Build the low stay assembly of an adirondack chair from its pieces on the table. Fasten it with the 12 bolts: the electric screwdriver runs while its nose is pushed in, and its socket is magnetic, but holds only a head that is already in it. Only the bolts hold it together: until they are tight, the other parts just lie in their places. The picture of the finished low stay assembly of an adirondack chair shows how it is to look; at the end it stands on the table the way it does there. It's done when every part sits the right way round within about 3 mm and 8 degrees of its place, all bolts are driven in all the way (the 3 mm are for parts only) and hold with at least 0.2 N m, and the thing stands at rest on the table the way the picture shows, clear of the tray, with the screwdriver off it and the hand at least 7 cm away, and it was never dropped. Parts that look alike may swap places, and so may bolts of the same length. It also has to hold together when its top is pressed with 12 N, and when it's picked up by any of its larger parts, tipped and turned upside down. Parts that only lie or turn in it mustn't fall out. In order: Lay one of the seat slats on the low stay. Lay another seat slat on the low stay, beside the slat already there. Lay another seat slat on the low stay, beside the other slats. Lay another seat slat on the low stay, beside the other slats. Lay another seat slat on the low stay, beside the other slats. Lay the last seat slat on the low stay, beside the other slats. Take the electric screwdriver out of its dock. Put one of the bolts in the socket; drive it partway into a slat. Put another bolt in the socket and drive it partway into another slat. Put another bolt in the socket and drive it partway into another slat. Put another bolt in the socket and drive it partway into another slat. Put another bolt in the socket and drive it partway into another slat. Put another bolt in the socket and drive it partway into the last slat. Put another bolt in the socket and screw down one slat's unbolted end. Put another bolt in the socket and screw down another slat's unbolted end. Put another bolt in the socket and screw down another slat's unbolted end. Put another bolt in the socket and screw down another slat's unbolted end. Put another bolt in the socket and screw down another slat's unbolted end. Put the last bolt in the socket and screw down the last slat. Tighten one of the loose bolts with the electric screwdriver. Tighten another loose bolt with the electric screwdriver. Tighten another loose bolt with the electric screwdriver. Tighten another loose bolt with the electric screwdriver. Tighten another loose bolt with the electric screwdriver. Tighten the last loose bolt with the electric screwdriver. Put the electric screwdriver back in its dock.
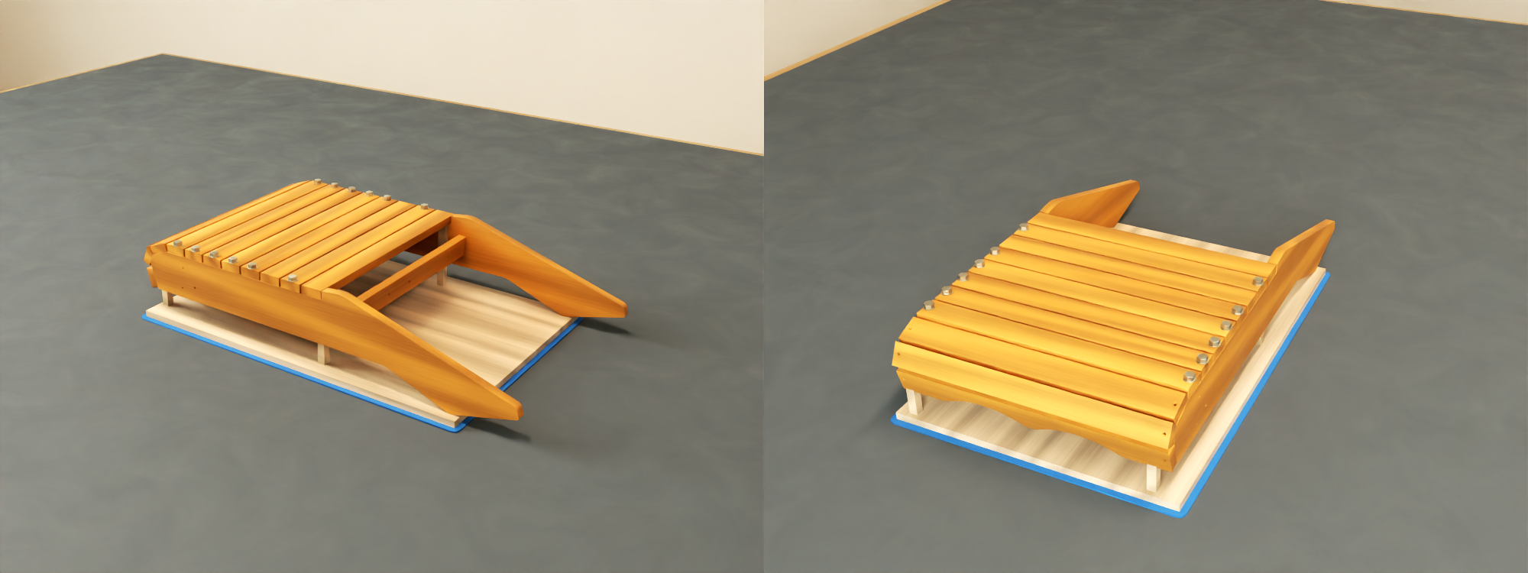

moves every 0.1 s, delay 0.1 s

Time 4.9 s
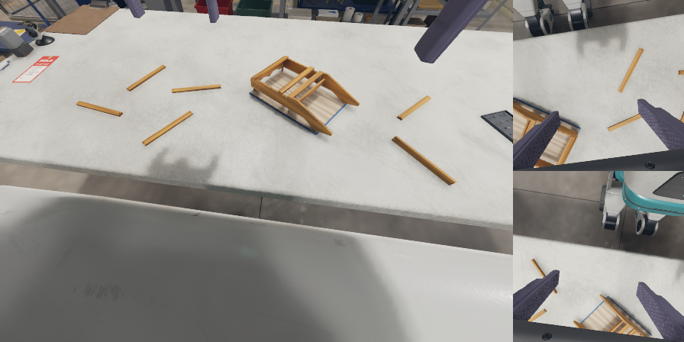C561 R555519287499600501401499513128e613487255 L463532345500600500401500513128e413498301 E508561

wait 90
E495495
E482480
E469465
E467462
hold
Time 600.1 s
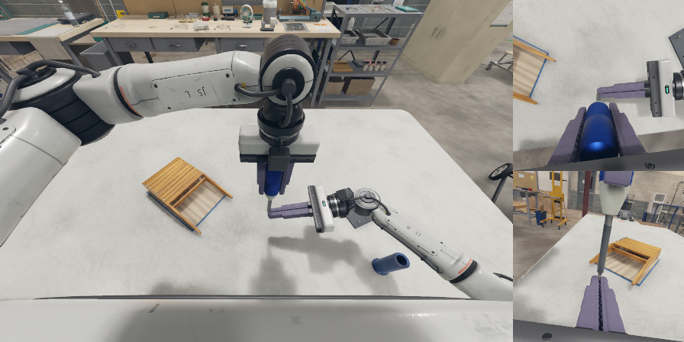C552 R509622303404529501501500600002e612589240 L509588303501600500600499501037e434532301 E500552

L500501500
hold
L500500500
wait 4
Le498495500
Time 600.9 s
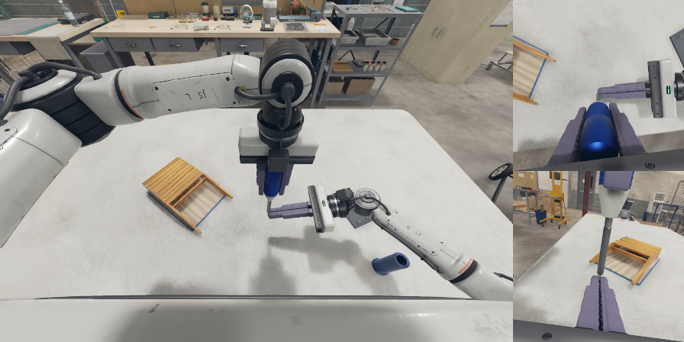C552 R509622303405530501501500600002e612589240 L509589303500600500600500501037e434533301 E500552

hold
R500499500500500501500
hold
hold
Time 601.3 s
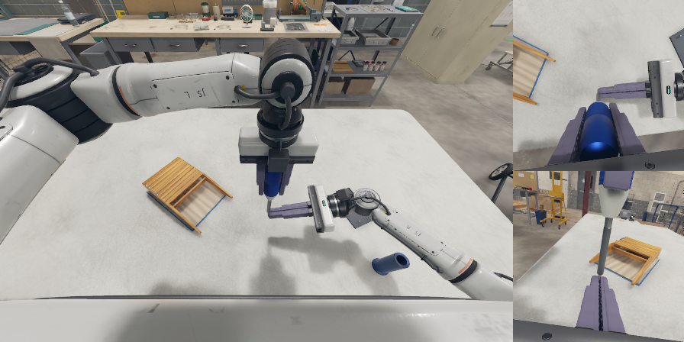C552 R509622303404529501501500600002e612589240 L509589303500600500600500501037e434532301 E500552

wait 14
L499500501
L498500501
L498499501
hold
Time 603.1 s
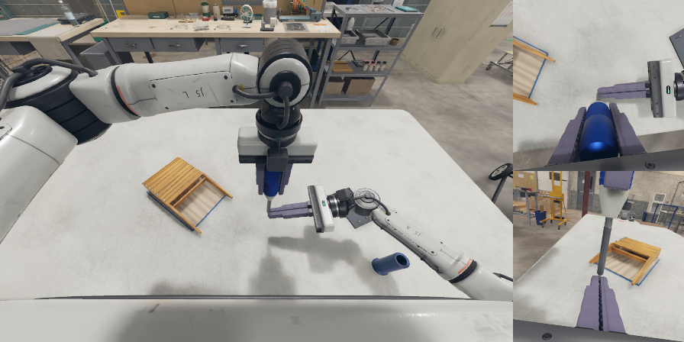C552 R509622303404529501501500600002e612589240 L509589303501600500600499501037e433532301 E500552

L501500500
L503500499
L503500499
L502499499
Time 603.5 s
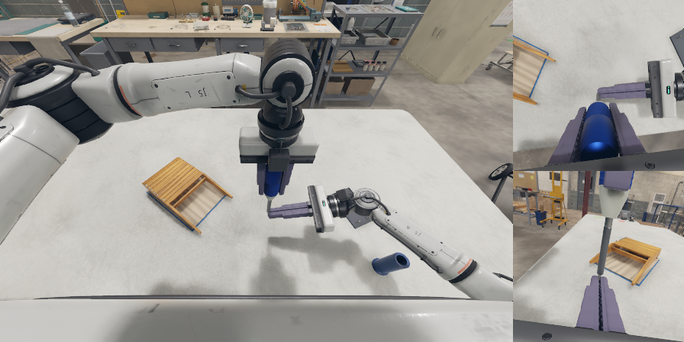C552 R509622303404529501501500600002e612589240 L510589303500600500600500501037e434532301 E500552

L499499499
L497500498
L497500499
hold
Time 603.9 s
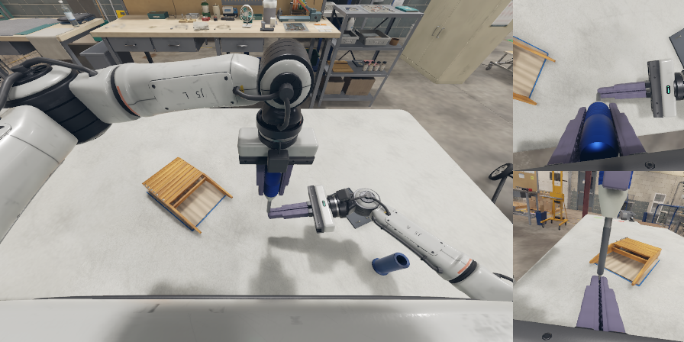C552 R509622303404529500500500600002e612589240 L509589303501600501600499501037e433532301 E500552

L500499500
L501500501
hold
L500499500500503500500
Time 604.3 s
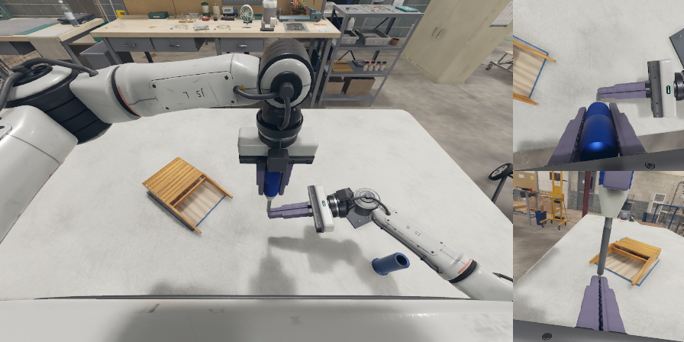C552 R509622303404529501501500600002e612589240 L509589303501600500600499501037e434532301 E500552

L500499500500519500500
L500500500500537500500
L500500500500544500500
L500499500500545500500
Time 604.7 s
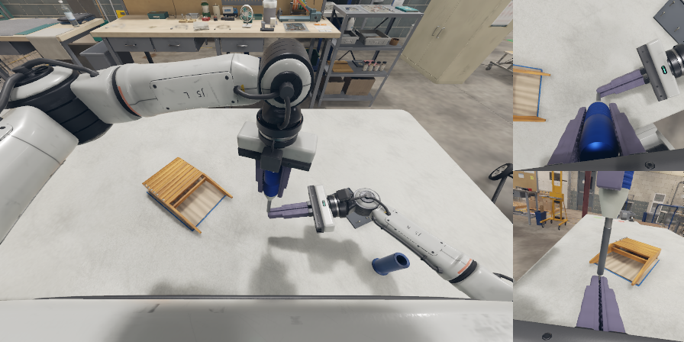C552 R509622303404529501501500600002e612589240 L509589303501600500593499463037e434532301 E500552

L500499500500545500500
L501499500500545500500
L500499500500540500500
L500500500500519499500
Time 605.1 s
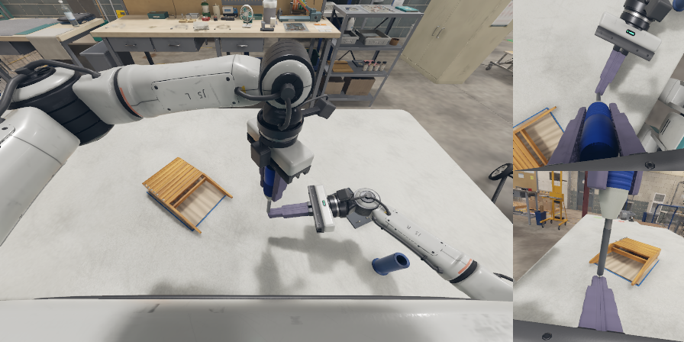C552 R509622303404529501501500600000e612589240 L509589302500600500549500413037e434532301 E500552

L500500500500499499500
L501500500500491500500
L501500500500491500500
L500500500500495500500
